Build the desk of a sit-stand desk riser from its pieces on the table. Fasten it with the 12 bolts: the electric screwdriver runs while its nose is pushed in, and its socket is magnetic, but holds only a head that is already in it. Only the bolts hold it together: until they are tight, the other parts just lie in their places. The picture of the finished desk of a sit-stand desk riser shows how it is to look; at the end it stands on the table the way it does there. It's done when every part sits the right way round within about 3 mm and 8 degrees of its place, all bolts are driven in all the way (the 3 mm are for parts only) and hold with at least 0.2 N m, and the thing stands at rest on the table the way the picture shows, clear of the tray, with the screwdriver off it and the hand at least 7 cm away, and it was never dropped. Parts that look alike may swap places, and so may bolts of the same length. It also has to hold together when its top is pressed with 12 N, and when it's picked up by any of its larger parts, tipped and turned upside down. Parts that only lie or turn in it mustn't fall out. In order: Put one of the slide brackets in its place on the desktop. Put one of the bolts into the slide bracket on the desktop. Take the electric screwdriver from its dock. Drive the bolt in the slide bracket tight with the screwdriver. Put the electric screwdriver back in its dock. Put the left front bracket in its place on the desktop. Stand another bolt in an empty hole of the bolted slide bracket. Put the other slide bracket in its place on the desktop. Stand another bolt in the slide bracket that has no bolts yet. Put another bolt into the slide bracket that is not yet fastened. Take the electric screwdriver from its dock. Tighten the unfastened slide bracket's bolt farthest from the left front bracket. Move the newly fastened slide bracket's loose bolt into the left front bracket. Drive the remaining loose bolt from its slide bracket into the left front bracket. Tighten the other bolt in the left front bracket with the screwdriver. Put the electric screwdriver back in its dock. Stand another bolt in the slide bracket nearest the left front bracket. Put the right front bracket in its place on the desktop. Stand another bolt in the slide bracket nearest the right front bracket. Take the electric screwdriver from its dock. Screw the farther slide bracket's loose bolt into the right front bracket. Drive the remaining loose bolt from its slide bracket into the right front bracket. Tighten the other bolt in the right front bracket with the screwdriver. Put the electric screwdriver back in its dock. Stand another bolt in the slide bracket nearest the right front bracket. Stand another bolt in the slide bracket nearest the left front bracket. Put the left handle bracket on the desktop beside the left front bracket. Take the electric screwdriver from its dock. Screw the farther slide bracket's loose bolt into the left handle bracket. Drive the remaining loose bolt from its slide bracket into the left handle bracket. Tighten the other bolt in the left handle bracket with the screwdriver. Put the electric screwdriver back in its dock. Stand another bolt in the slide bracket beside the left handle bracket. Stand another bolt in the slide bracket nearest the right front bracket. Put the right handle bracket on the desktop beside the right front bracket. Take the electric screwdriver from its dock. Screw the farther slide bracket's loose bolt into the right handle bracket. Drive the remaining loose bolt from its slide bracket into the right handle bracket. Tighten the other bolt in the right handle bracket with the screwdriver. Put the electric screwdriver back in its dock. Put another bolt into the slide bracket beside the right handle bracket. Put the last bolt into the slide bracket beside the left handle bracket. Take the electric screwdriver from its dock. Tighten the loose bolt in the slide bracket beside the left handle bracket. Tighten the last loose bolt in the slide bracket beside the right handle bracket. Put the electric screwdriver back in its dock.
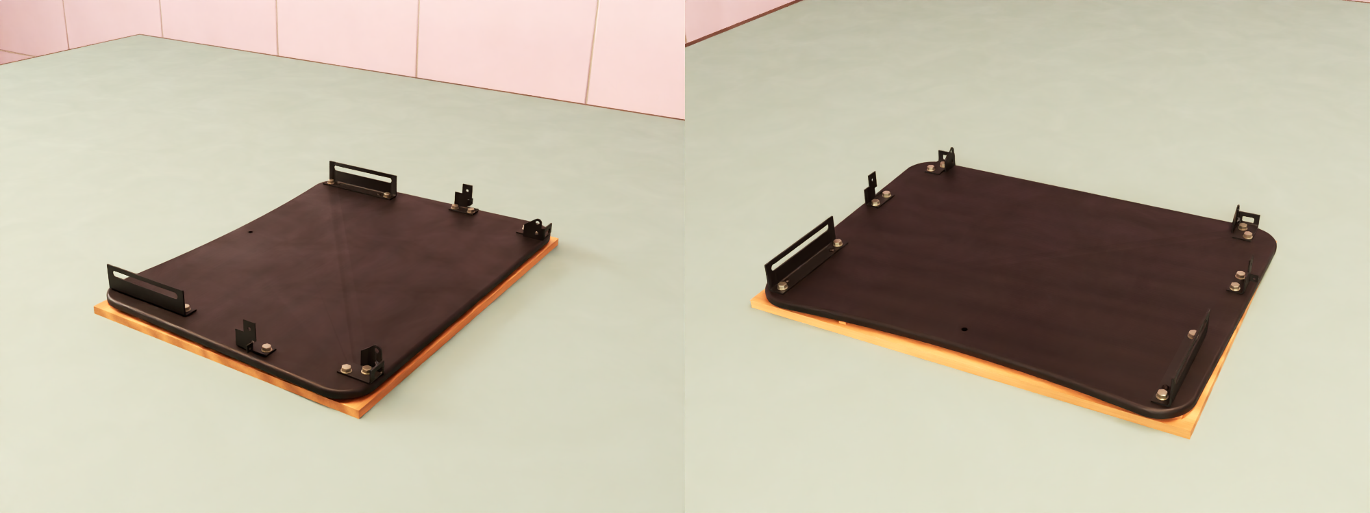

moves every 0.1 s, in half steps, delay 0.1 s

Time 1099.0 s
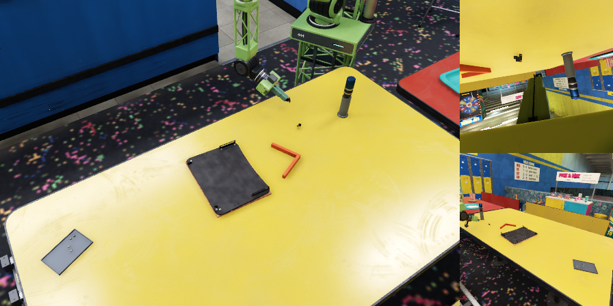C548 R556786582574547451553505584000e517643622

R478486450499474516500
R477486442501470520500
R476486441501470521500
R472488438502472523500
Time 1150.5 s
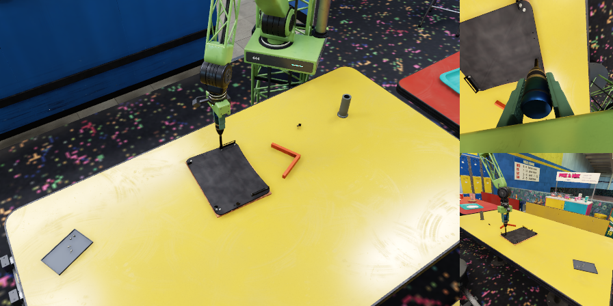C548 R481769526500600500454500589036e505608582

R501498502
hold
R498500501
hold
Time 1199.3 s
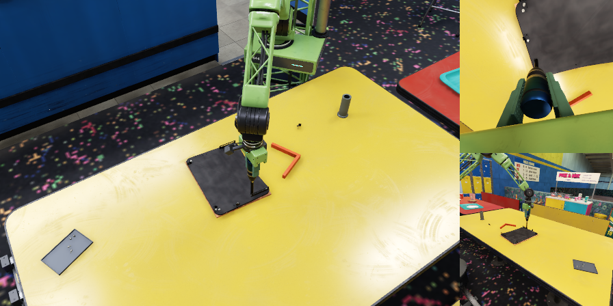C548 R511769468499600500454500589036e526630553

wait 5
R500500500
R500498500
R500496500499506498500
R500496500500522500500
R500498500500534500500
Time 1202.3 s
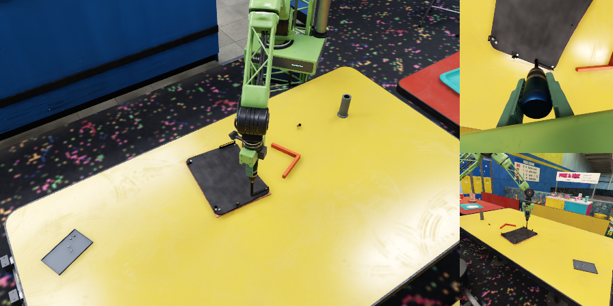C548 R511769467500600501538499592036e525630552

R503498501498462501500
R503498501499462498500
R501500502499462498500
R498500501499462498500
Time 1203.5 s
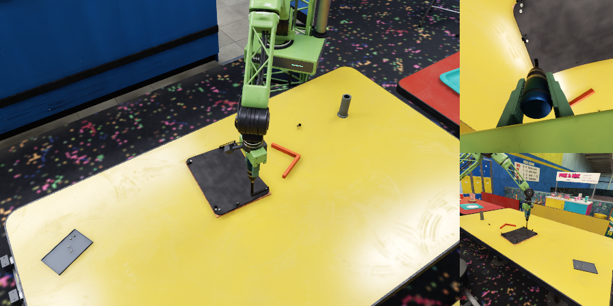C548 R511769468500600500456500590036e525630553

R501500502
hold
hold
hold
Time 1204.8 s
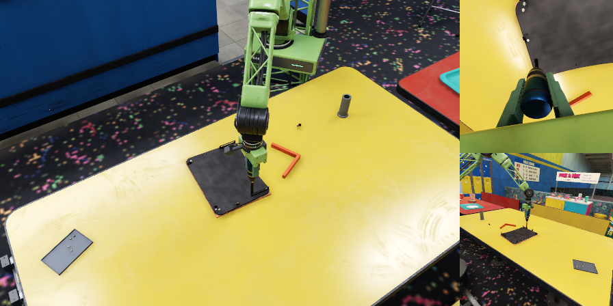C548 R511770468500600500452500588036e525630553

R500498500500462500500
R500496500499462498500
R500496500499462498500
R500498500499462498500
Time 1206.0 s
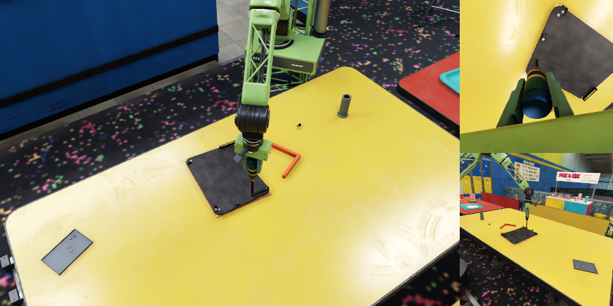C548 R511767468501600500407501536036e526628554

R499474494
R497478495
hold
hold
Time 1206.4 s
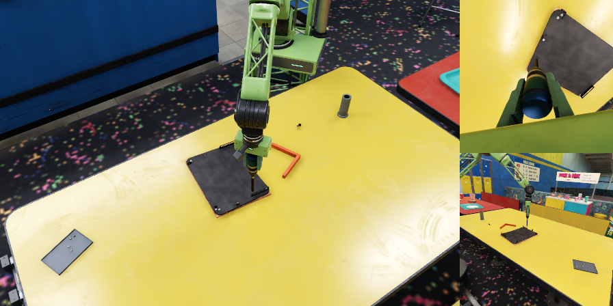C548 R511762467501600500407501536036e526627555

hold
hold
hold
hold
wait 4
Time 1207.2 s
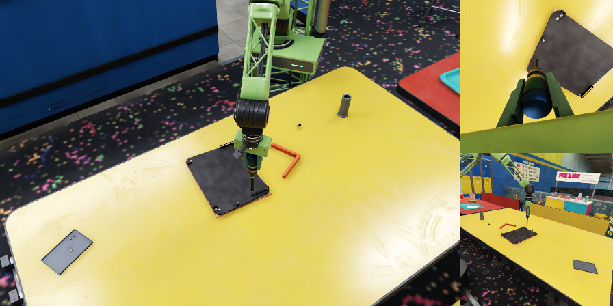C548 R511762467501600499407501536036e526627555

hold
hold
hold
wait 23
R497494499499502503500
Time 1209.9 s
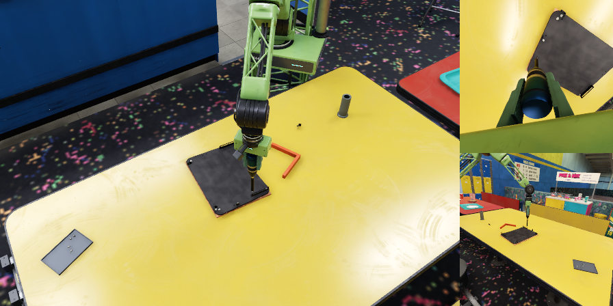C548 R511762467501600499407501536036e526627555

R492486497498508501500
R487480491498516501500
R480476485498524501500
R475478481497532499500
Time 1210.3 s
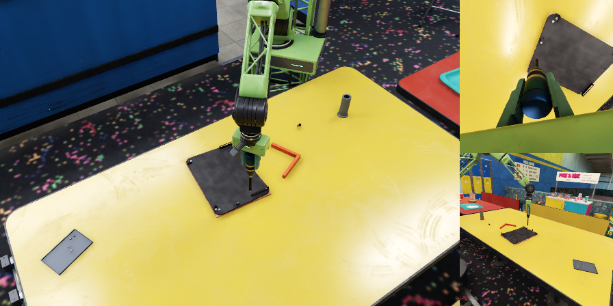C548 R508759465500600498410501544036e525626556

R470478479497536499500
R468484480498536501500
R471494481498536501500
R470502483500538500500
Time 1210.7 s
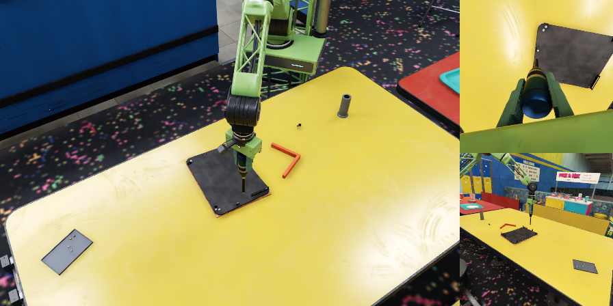C548 R502755461499600497425501566036e522627556

R469508482502538499500
R470514483502534499500
R473516486500530500500
R480520490502522499500
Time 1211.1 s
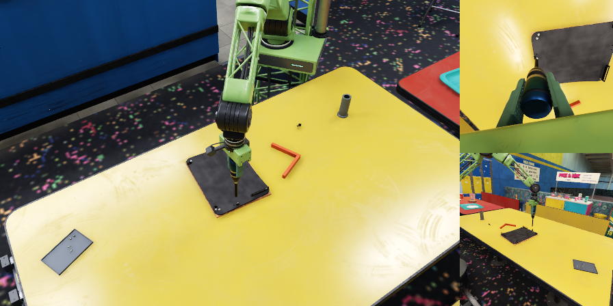C548 R496758457499600498445501584036e518631553

R488522493502514499500
R492516497500508500500
R497504499
R500500500
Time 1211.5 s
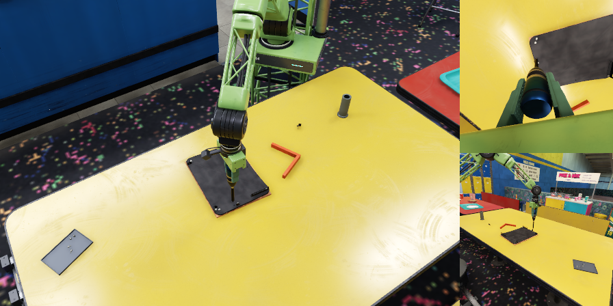C548 R493762456499600499454501589036e516635550

hold
hold
hold
hold
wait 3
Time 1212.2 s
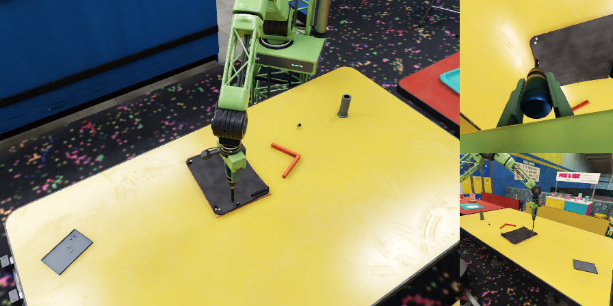C548 R493762456499600499454501589036e516635550

hold
hold
hold
hold
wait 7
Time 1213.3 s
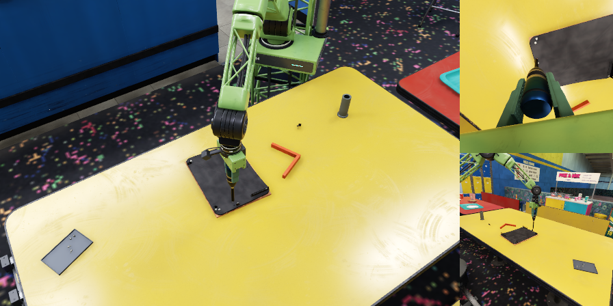C548 R493762456499600499454501589036e516635550

hold
hold
hold
hold
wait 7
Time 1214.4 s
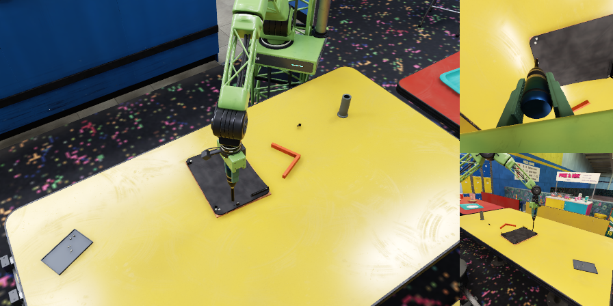C548 R493762456499600499454501589036e516635550

hold
hold
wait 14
R501500502
R504504503
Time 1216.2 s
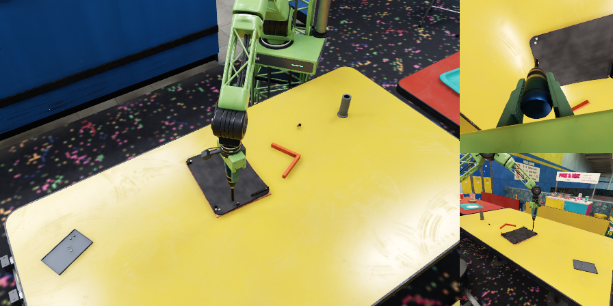C548 R493762456499600499454501589036e516635550

R504508505
R504510505
R504512503
R503514501
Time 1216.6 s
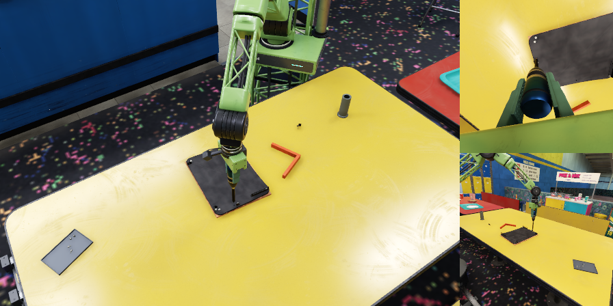C548 R494764457499600499454501589036e516636550

R500514500
R500514500
R501510502
R503506501
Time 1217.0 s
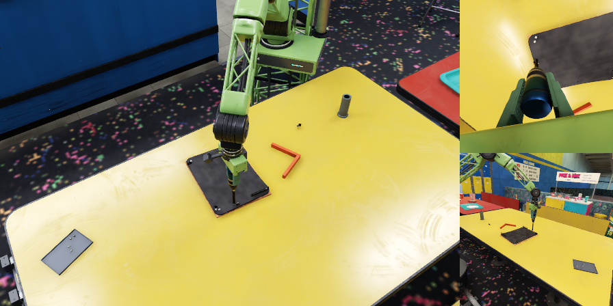C548 R494768457499600499454501589036e516637548

hold
R498498501
hold
hold
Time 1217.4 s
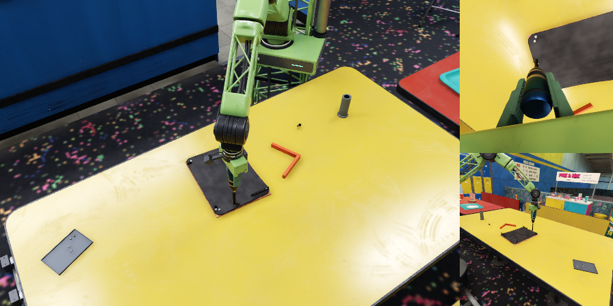C548 R495769457499600499454500589036e516638548

R499498498
R498498496
R501498497
hold
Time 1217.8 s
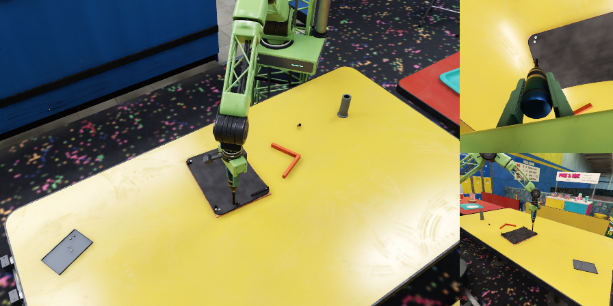C548 R494769457499600499454501589036e516638548

hold
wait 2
R501498502
R499498503
hold
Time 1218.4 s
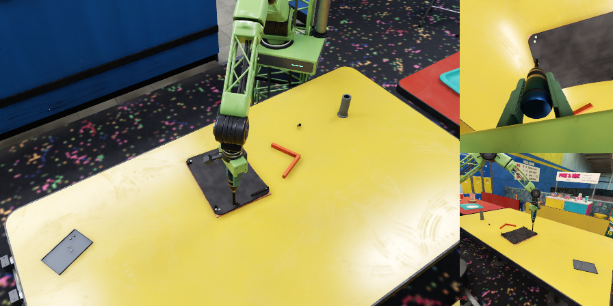C548 R494769457499600499454501589036e516638548

R498498501
R498498501
hold
R499498498
R501500497
R503500496
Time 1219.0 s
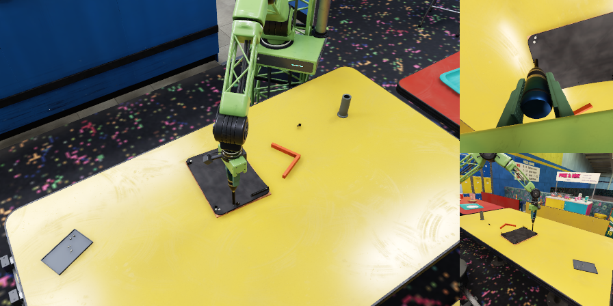C548 R494769457499600499454501589036e516638548

hold
R501500502
hold
hold
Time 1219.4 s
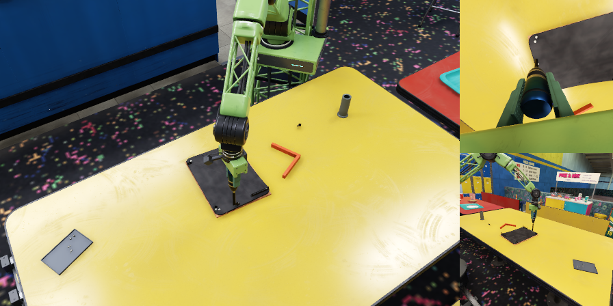C548 R494769456499600499454501589036e516638548

R499500503
R498500501
hold
hold
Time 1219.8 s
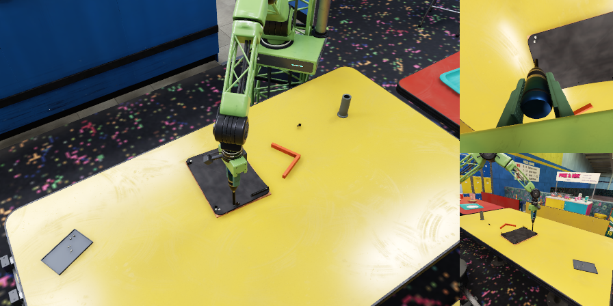C548 R494769457499600499454501589036e516638548

R502498499
hold
hold
hold
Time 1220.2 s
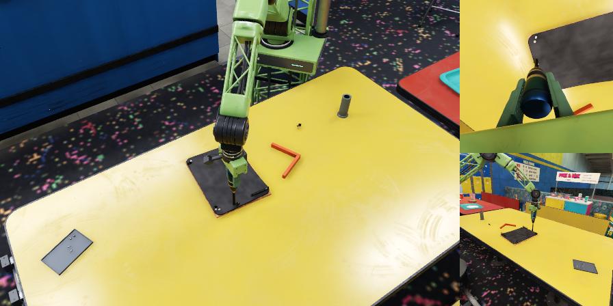C548 R494769457499600499454501589036e516638548

hold
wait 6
R497500499
R497502499
R499502498
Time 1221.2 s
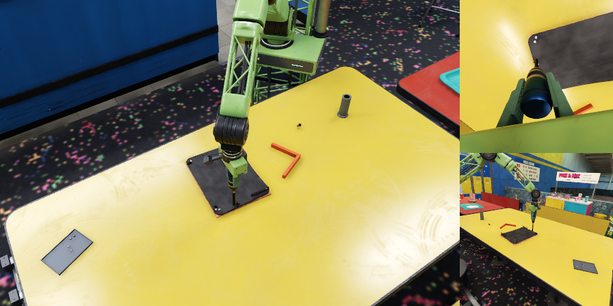C548 R494769457499600499454501589036e516638548

R502500499
R503500501
hold
R501500502
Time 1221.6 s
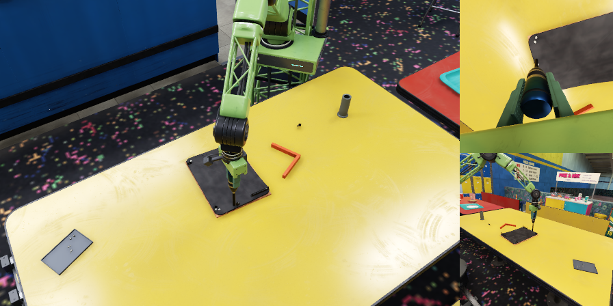C548 R494770456499600499454501589036e516638547

R499500503
hold
R498502501
hold
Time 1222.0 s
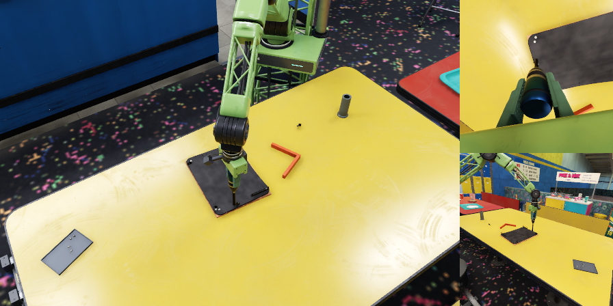C548 R494770457499600499454501589036e516638548

hold
R500500500
hold
hold
hold
R500502500
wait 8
R500504500
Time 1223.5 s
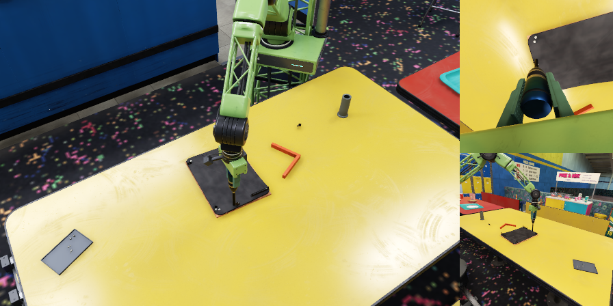C548 R494770457499600499454501589036e516638547

R500506500
R502508499
hold
R502506499
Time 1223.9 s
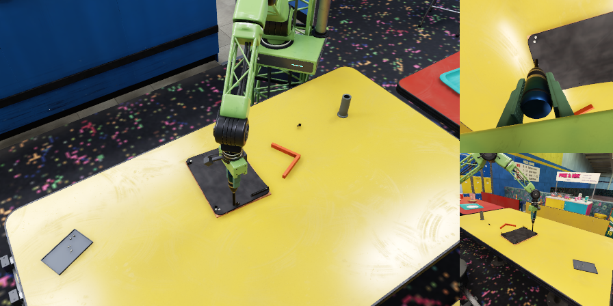C548 R494770457499600499454500589036e516639547

hold
hold
R500506500
hold
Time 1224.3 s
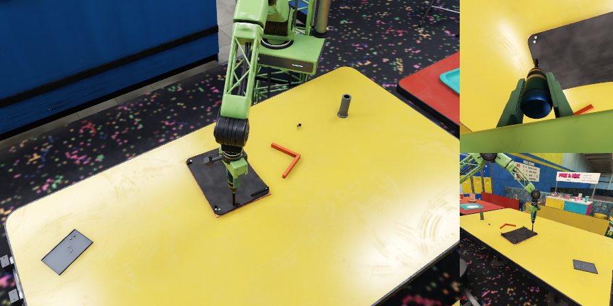C548 R494771457499600499454500589036e516639547

hold
R502506499
hold
hold
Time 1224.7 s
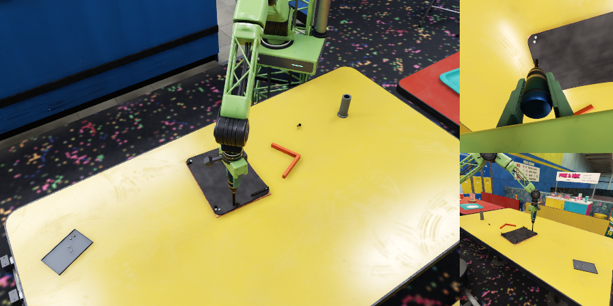C548 R494771457499600499454500589036e516639547

hold
R500506500
hold
hold
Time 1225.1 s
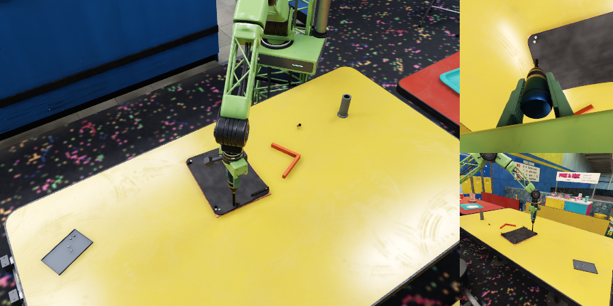C548 R494771457499600499454500589036e516639547

R500506500
hold
hold
hold
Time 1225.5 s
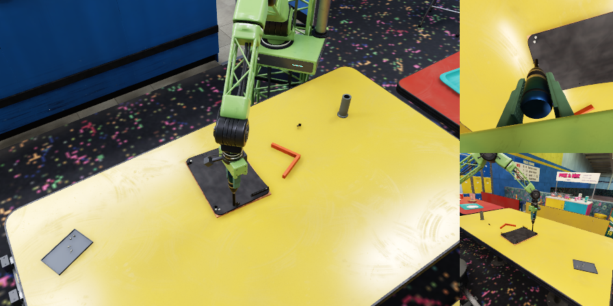C548 R494771457499600499454500589036e516639547

R501506497
hold
hold
R500506500
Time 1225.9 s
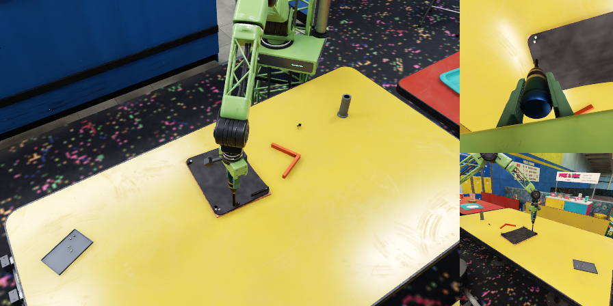C548 R494771457499600500454500589036e516639547

hold
hold
R500506500
hold
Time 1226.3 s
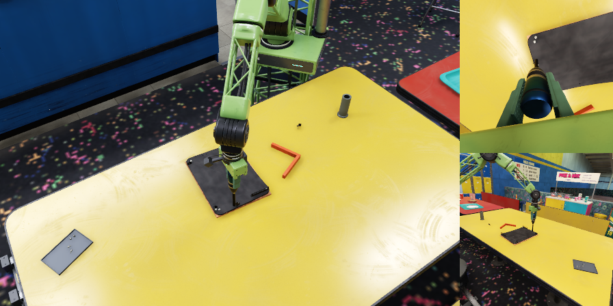C548 R494771457499600499454500589036e516639547

hold
R502506499
R502506499500502500500
hold
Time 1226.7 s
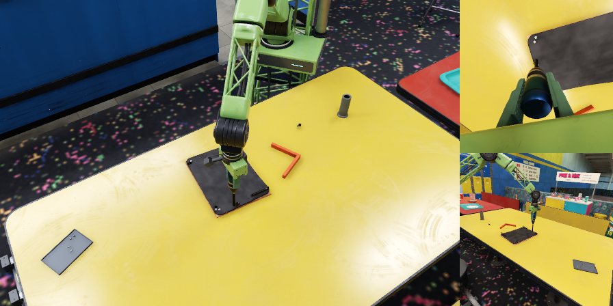C548 R494771457499600499454500589036e516639547

R500508500
hold
hold
hold
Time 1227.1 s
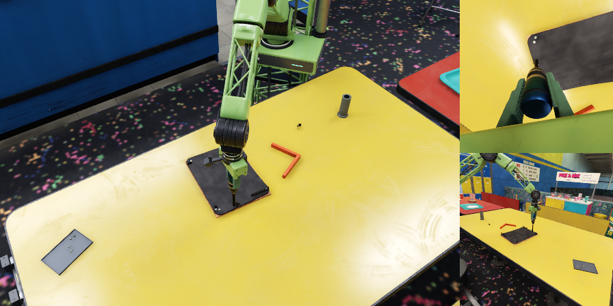C548 R494771457499600499454500589036e516639547

hold
R500504500
R502502499
R502500499
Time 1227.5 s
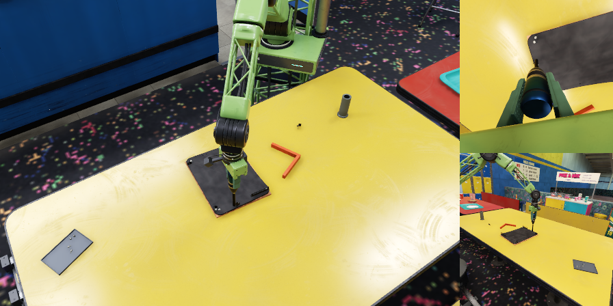C548 R494771457499600499454500589036e516639547

R502500499
hold
hold
hold
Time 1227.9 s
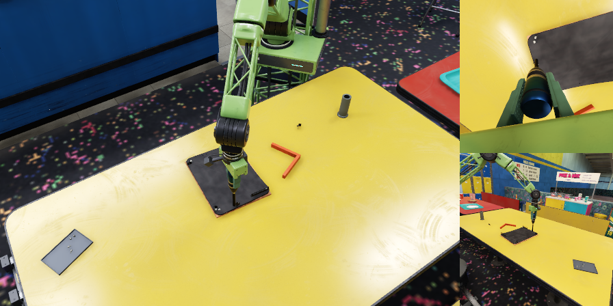C548 R494771457499600499454500589036e516639547

hold
hold
hold
hold
